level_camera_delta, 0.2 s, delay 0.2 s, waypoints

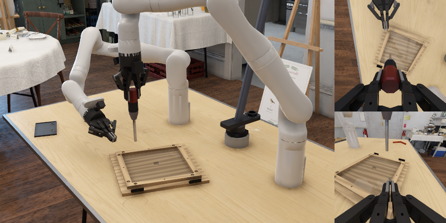R -227 721 1543, 60 34 -73, -76 -3 -64, 2. L -129 513 1447, 1 100 -1, 80 0 59, 32. Camera 821, -1 37 93, 100 2 0

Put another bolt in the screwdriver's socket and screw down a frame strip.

R566503444485502483498 L500499501500499500490
